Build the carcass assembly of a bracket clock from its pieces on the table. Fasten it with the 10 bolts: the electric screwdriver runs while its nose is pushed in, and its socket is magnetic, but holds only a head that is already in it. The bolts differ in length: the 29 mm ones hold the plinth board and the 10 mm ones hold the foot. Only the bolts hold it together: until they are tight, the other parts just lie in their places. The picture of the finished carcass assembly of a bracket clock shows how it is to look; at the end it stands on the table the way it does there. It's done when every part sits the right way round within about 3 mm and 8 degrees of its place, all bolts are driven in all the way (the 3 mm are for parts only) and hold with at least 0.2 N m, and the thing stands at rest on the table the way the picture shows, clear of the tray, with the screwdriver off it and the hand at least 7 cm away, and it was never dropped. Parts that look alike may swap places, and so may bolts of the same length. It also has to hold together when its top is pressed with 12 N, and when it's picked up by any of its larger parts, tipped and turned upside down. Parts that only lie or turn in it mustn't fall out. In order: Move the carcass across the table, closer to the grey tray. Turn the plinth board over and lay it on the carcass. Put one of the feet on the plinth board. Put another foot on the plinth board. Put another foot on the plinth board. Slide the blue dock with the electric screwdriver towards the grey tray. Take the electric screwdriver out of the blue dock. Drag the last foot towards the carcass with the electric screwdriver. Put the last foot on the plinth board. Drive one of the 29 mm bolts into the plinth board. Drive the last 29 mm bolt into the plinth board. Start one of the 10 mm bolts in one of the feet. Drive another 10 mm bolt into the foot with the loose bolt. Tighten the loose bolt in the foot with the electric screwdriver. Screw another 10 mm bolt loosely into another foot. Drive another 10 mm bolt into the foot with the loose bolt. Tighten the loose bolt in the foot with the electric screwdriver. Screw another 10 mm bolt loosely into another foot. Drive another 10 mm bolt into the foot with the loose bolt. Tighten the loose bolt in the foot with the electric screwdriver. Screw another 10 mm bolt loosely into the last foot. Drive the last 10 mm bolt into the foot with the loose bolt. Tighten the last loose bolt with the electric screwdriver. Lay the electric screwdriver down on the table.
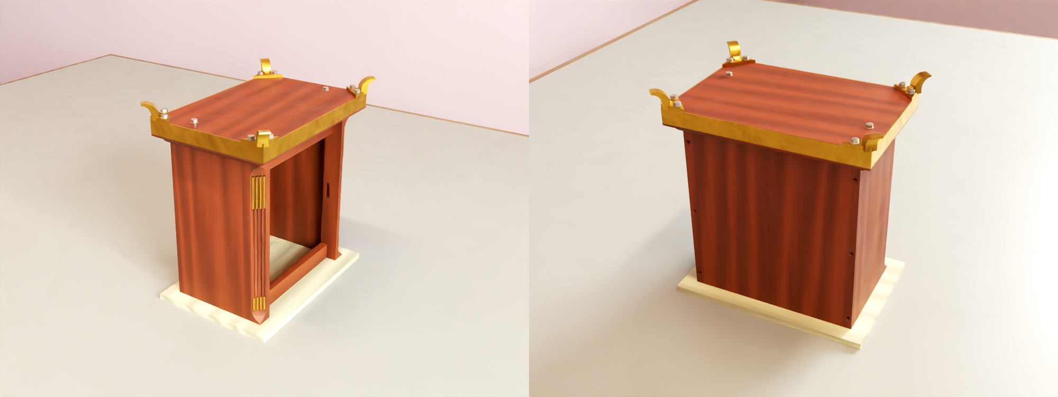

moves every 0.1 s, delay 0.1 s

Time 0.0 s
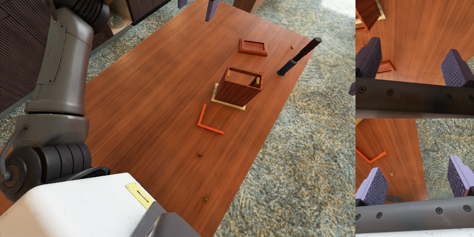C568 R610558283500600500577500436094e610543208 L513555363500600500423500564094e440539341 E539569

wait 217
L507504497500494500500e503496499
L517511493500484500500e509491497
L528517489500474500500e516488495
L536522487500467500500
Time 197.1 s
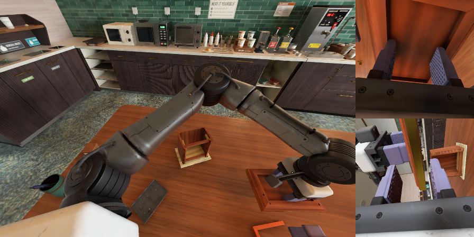C544 R582607258503500600500600500045e571589132 L583606281500600500503500600055e523543333 E574544

B500500517
B500500516
B500500516
B500500515
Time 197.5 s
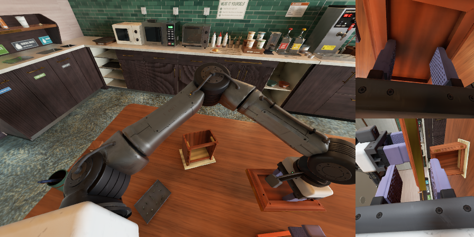C544 R582607258503500600500600500045e571589132 L583606281500600500503500600055e523543333 E574544

B500500514
B500500513
B500500512
B500500511
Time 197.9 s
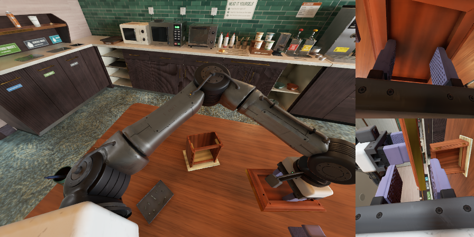C544 R582607258503500600500600500045e571589132 L583606281500600500503500600055e523543333 E574544

B500500509
B500500508
B500500507
B500500506
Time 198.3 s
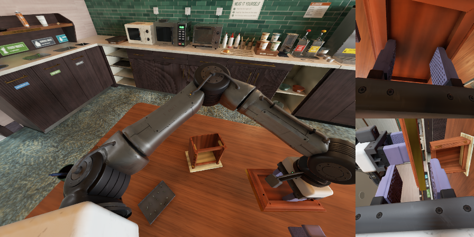C544 R582607258503500600500600500045e571589132 L583606281500600500503500600055e523543333 E574544

B500500504
B500500503
hold
hold
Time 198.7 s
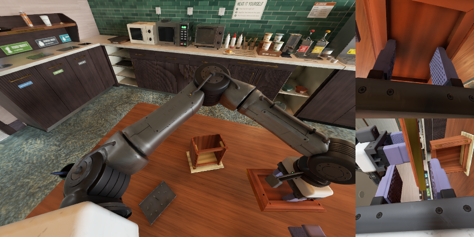C544 R582607258503500600500600500045e572589132 L583606281500600500503500600055e523543333 E574544

B500500502
B500500505
B500500508
B500500509
B500500511
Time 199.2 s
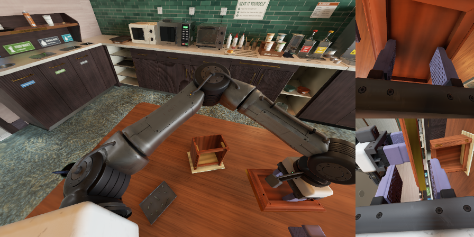C544 R582607258503500600500600500045e572589132 L583606281500600500503500600055e523543334 E574544

B500500513
B500500515
B500500516
B500500516
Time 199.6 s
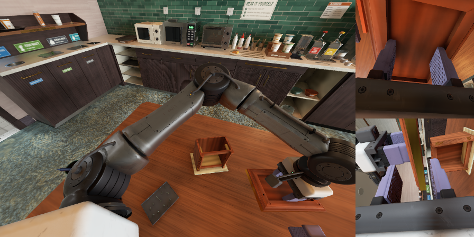C544 R582607258503500600500600500045e572589132 L583606281500600500503500600055e523543334 E574544

B500500517
B500500517
B500500518
B500500517
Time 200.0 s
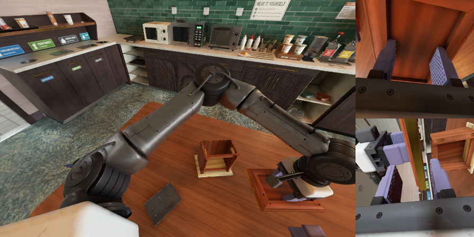C544 R582607258503500600500600500045e572589132 L583606281500600500503500600055e523543334 E574544

B500500517
B500500515
B500500514
B500500512
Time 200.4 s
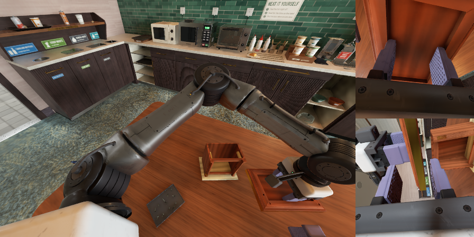C544 R582607258503500600500600500045e572589132 L583606281500600500503500600055e523543334 E574544

B500500511
B500500509
B500500507
hold
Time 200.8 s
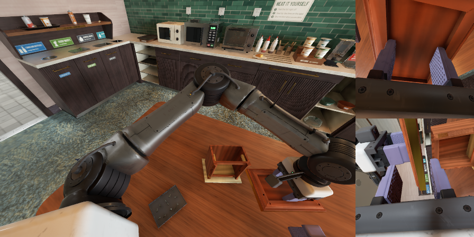C544 R582607258503500600500600500045e572589132 L583606281500600500503500600055e523543334 E574544

B500500502
hold
hold
hold
hold
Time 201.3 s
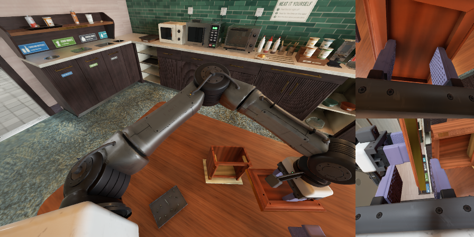C544 R582607258503500600500600500045e572589132 L583606281500600500503500600055e523543334 E574544

hold
hold
hold
hold
hold
L500500500
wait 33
E490502
E465507
